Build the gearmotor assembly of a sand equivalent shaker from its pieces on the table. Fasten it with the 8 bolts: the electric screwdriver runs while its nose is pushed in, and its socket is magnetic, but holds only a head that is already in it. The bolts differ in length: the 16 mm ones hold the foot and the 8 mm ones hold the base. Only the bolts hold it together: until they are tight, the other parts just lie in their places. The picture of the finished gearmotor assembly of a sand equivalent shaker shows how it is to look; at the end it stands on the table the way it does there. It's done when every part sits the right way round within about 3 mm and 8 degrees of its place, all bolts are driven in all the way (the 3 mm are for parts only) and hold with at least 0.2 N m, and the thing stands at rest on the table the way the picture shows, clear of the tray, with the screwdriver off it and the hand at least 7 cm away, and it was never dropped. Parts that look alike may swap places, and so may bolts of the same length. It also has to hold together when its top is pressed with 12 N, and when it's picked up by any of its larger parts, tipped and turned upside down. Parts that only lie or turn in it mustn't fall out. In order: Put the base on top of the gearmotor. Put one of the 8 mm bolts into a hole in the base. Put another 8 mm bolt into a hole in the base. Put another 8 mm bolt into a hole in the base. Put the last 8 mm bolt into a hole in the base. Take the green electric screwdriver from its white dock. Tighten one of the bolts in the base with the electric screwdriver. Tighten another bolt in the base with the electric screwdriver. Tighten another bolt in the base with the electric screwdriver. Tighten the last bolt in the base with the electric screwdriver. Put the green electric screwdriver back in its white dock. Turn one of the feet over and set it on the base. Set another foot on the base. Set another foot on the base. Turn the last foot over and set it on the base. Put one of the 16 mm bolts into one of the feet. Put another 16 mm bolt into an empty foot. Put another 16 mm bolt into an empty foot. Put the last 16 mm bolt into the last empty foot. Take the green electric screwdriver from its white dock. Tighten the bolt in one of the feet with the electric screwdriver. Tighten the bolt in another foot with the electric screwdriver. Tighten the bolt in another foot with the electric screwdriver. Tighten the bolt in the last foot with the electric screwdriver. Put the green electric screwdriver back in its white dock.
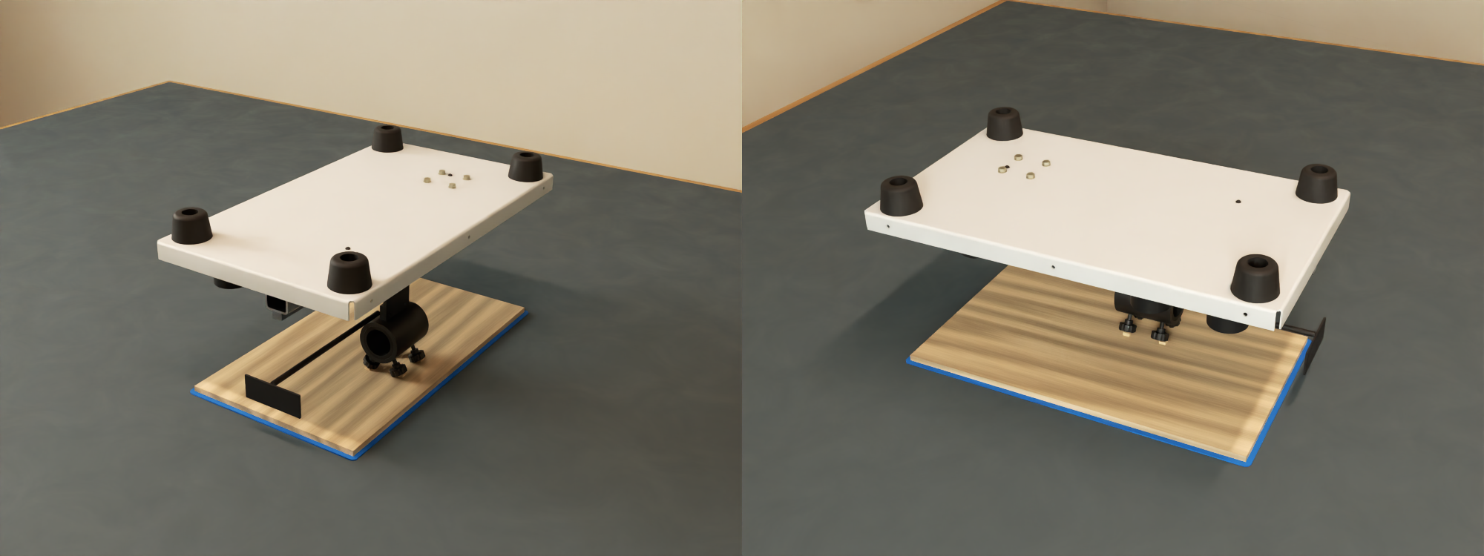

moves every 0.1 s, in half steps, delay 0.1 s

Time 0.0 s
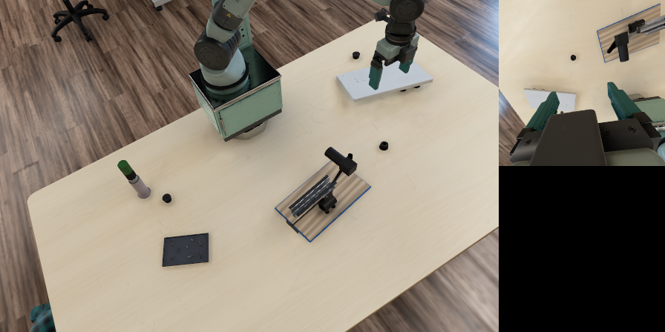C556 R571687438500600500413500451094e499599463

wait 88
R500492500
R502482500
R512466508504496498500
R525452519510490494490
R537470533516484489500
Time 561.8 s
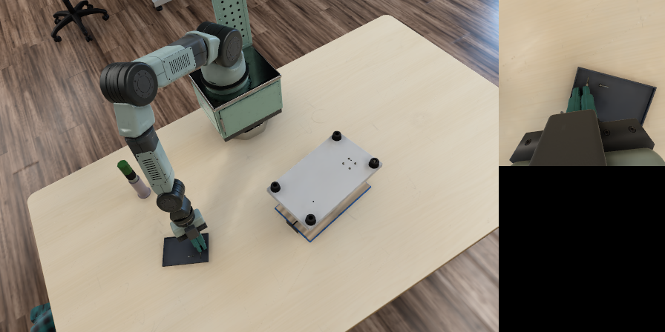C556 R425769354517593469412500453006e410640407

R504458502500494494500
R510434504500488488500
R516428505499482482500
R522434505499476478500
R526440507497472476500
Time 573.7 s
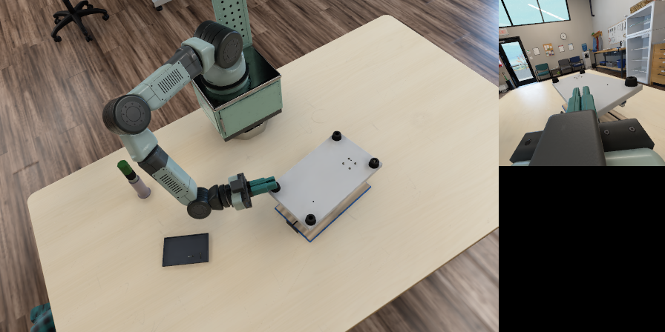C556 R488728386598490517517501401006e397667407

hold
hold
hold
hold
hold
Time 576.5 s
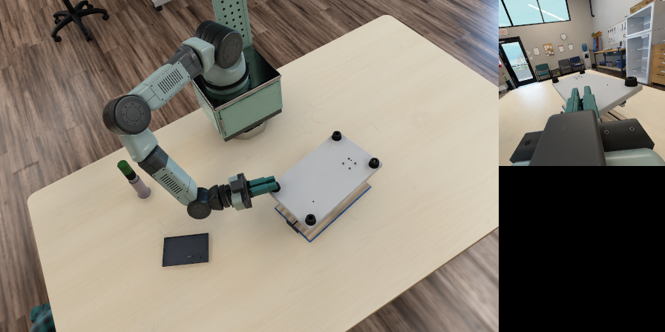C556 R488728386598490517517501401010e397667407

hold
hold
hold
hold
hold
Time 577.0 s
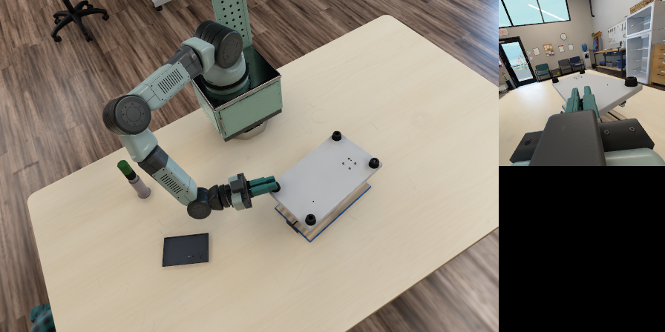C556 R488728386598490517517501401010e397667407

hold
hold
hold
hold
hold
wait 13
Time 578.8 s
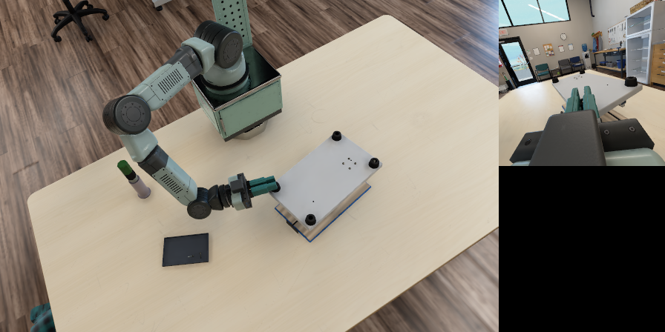C556 R488728386598490517517501401010e397667407

hold
hold
hold
hold
hold
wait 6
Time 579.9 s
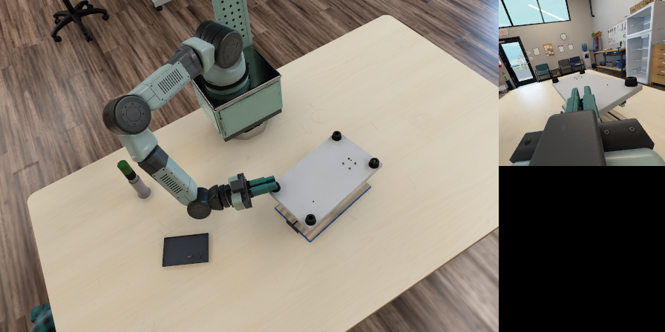C556 R488728386598490517517501401010e397667407

hold
hold
hold
hold
hold
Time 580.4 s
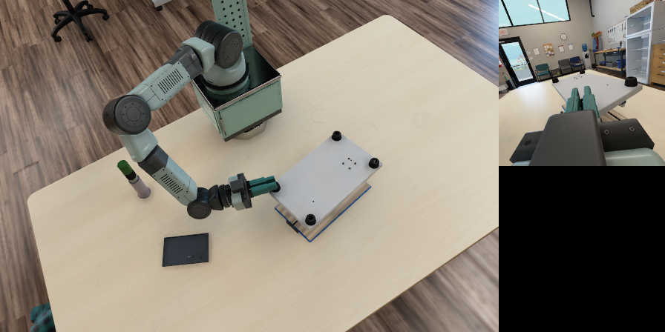C556 R488728386598490517517501401010e397667407

hold
hold
hold
hold
hold
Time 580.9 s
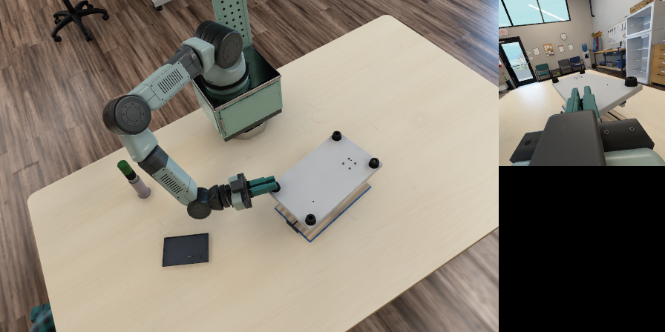C556 R488728386598490517517501401010e397667407

hold
hold
hold
hold
hold
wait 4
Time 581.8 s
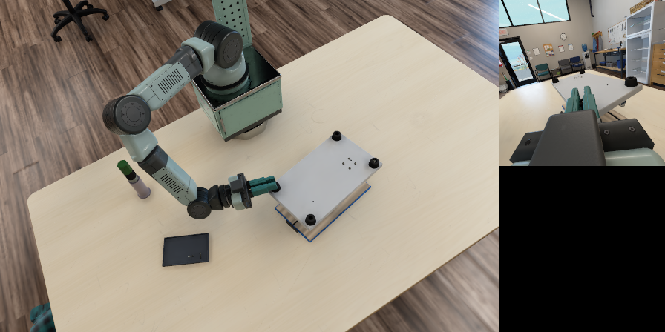C556 R488728386598490517517501401010e397667407

hold
hold
hold
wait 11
R500496500
R500484502
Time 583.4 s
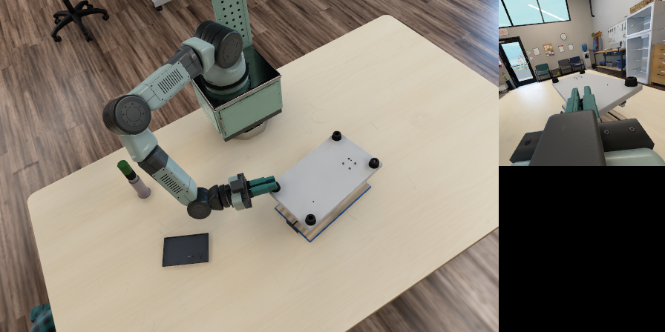C556 R488728386598490517517501401010e397667407

R496466496498500504500
R486446489498502510500
R469444475499502518504
R448462460497502528500
R436482452495502534500
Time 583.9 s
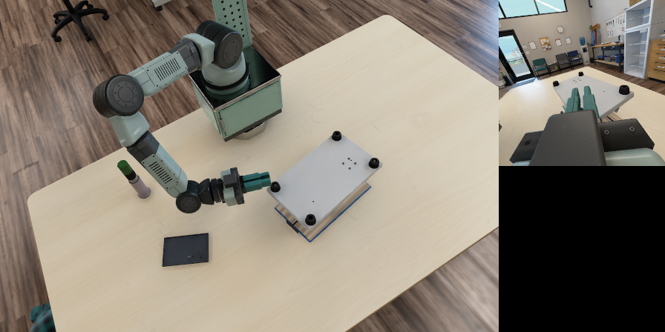C556 R483717382599501516516501401012e396653410

R434498453495502534500
R430510451495502534500
R426520451495502536500
R426528453495502536500
R428534453495502536503
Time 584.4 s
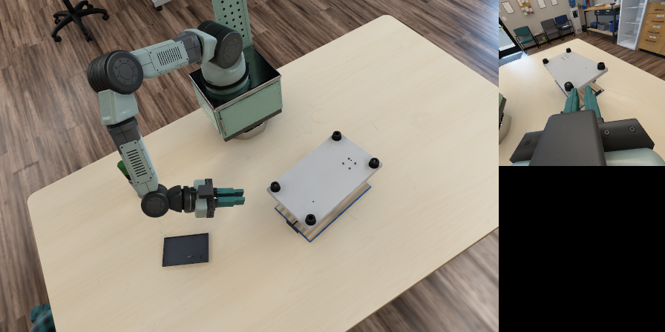C556 R464719368593534513513502401014e401638414

R428538457497504536500
R428540459495504536500e526494487
R426546463495502536500
R429552465495502538497
R431558467495502538500
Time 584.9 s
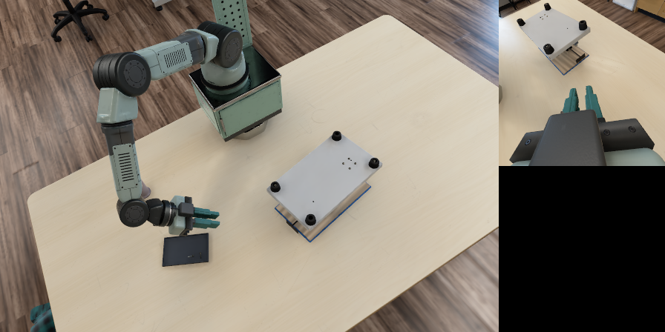C556 R444730357577563509510502401017e406636411

R435560469495502536500
R439566472495504536500
R441570478495504536500
R449572484495502536500
R457580486495502534500
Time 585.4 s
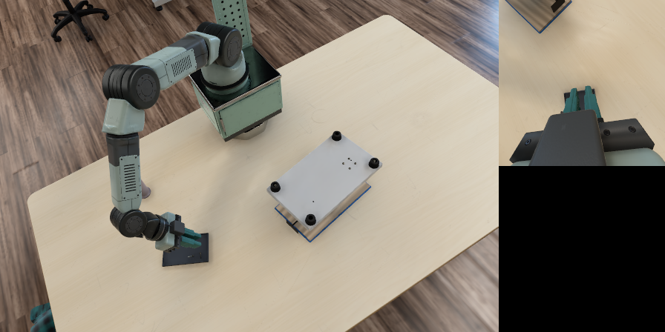C556 R427748350551586505507501400014e411641405

R472574491497502526500
R484564497499502516500
R492546498498500508500
R496530498
R500518498
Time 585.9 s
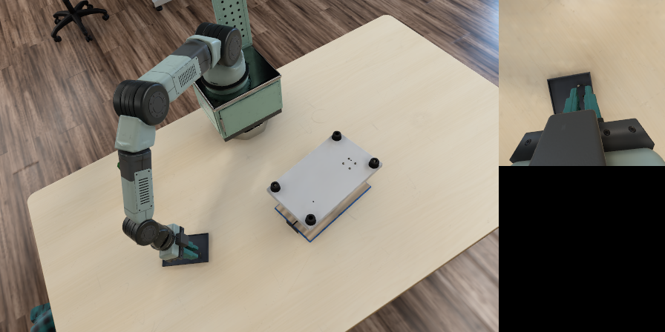C556 R421764348536593502506500400014e415649400

hold
hold
hold
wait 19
R498502500
R498508502
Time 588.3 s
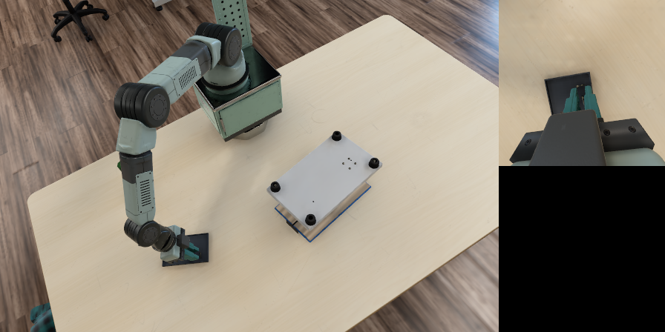C556 R421766348536593502506500400014e415651400

R498510504
R500510502
R502510500
R502508500
R500506500
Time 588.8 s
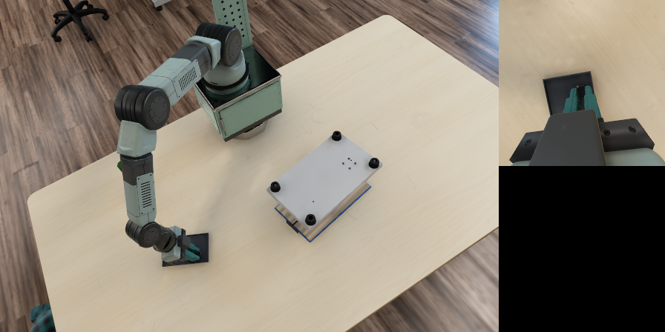C556 R421768348536593502506500400014e414653399

R498504500
hold
R498502500500500500486
hold
hold
hold
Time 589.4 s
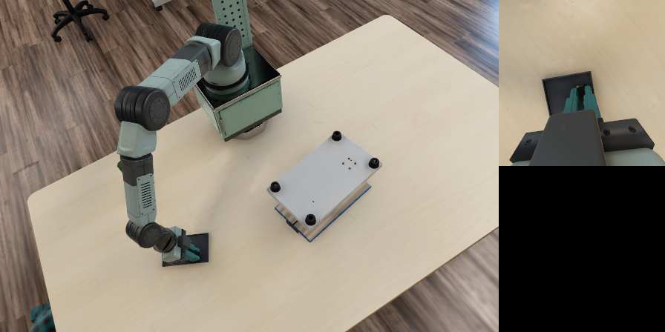C556 R421769348536593502506500400006e414653399

hold
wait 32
R500492502
R502480502
R504456500500498498500
R508434500502498492500
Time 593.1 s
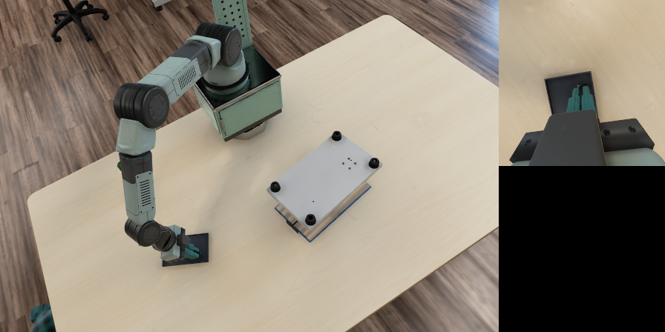C556 R421766349536593502506500400006e414651400

R520416499505496482500e501462514
R536408501509492472500
R550406500509492468500
R558412502509492466500
R570420501509492464500
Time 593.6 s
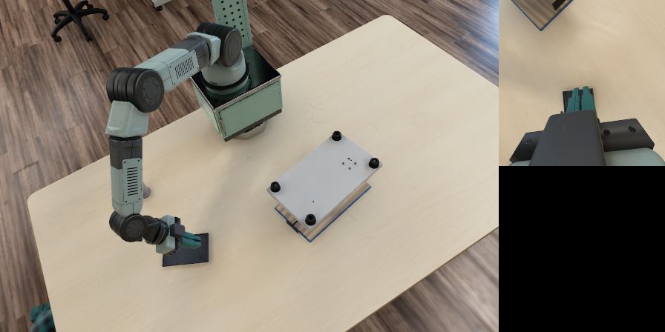C556 R430742349555583509512503401006e414642404

R582428501511492464500
R588436503511492466500
R594438504509490464500
R598446508509490464500
R600452508509492464500
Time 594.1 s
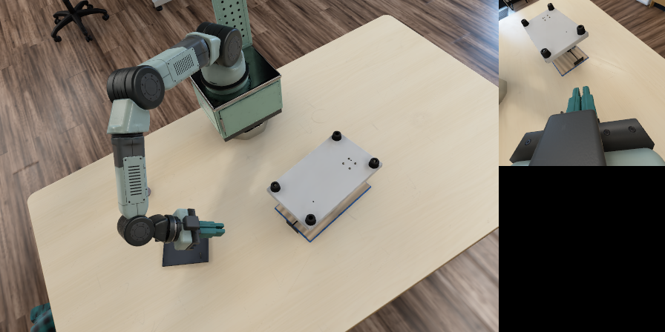C556 R453724349577560521522506403006e414641404

R600454508509492464500
R594458506509492466500
R598462508511492466500
R596468510509492466500
R597478514509492466500
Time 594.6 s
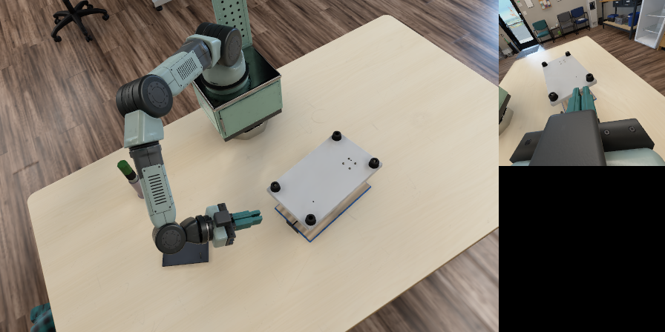C556 R480712352590530532532506405006e418647400

R595488518509492466500e527544477
R595502522509492466500
R591516524509492466500
R573536519507494472500
R555552512505496480500
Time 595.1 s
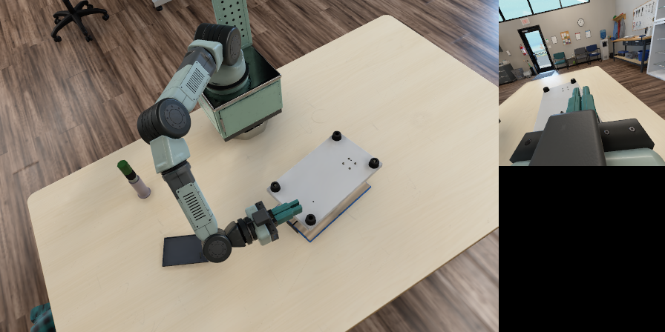C556 R506712358591497541541502409006e425662393

R530550505504498488500
R512540502
R502528500
R500524500
R500520500
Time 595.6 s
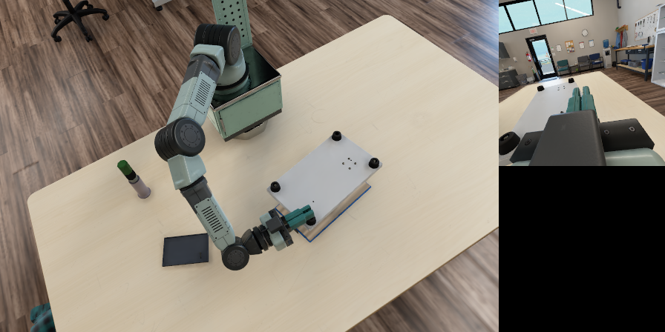C556 R511723359590490542542500409006e431677391

R502514500
R500508500
R500504500
hold
hold
hold
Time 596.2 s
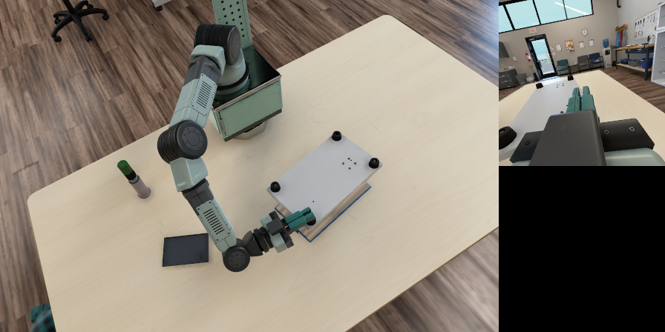C556 R512726359590490542542500409006e432680391

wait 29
R500504498
R498508498
R498510498
R498510498
hold
hold
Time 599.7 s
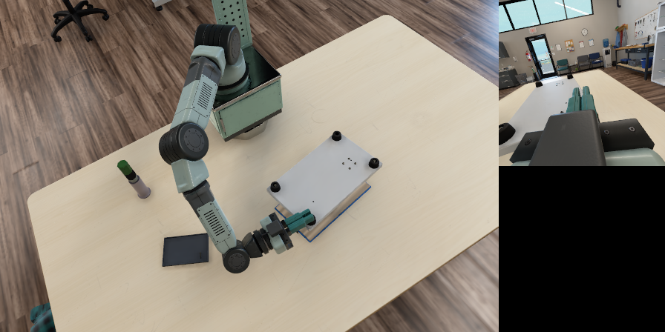C556 R511728358590490542542500409006e432681391

hold
hold
hold
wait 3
R502502498
R502500498
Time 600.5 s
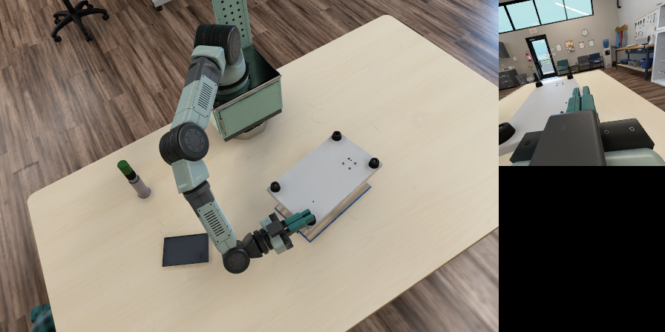C556 R511728358590489542542500409006e432682391

R502498498
hold
R500502498
R498508498
R498508500
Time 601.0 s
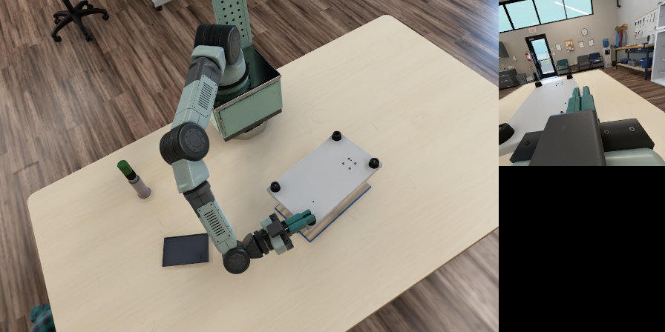C556 R511728358590490542542500409006e433682390

R500500500500500500500
hold
hold
hold
hold
